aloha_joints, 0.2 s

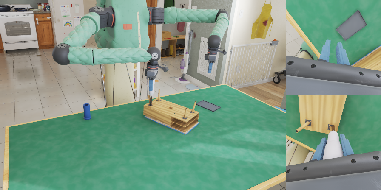R joints 71 41 -83 116 -106 91 24, 664 -105 203, 0 -1 -100, 76 -65 0, 35. L joints 95 72 -109 123 83 -77 102, 615 392 232, 0 0 -100, 78 -63 0, 17. Torso joints 763. Base. Camera 1829 -773 766, -81 42 -42, 45 89 2
[1.656, 1.254, -1.894, 2.140, 1.454, -1.351, 1.784, 0.15, 1.237, 0.724, -1.445, 2.021, -1.844, 1.595, 0.416, 0.31, 0.763, 0.000, 0.000, 0.000]

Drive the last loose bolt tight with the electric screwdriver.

[1.656, 1.254, -1.894, 2.140, 1.455, -1.352, 1.784, 0.15, 1.232, 0.725, -1.447, 2.020, -1.848, 1.589, 0.415, 0.00, 0.762, 0.000, 0.000, 0.000]
